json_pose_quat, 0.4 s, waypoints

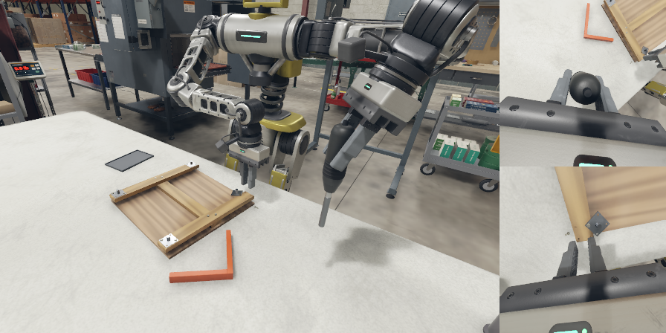R 327 160 75, 1 3 -100, -12 -99 -3, 18. L 475 426 305, 24 -35 -91, -82 -57 1, 36. Base. Camera 857 522 481, -73 -49 -48, -58 82 4
{"right": {"position": [0.327, 0.160, 0.075], "rotation": [0.016, -0.998, 0.061, -0.005], "gripper": 0.018}, "left": {"position": [0.475, 0.426, 0.305], "rotation": [0.102, 0.867, -0.450, 0.190], "gripper": 0.036}, "base": [0.000, 0.000, 0.000]}

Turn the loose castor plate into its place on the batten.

{"right": {"position": [0.329, 0.153, 0.075], "rotation": [0.027, -0.971, -0.235, -0.017]}, "left": {"position": [0.474, 0.426, 0.306], "gripper": 0.025}}
